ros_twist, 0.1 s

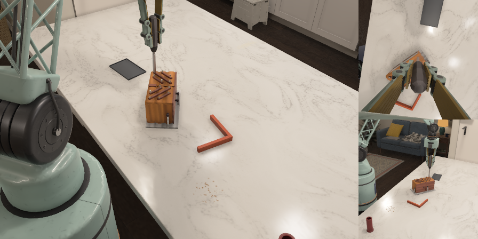R 659 -47 253, 1 0 -100, 86 -51 1, 28. Base. Camera -384 -426 822, 73 20 -65, 26 -97 0

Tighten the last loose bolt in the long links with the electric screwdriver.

twist: {linear: {x: -0.001, y: 0.000, z: 0.007}, angular: {x: 0.00, y: 0.00, z: 0.00}}
gripper: {position: 0.000}
cmd_vel: {linear: {x: 0.000, y: 0.000}, angular: {z: 0.00}}
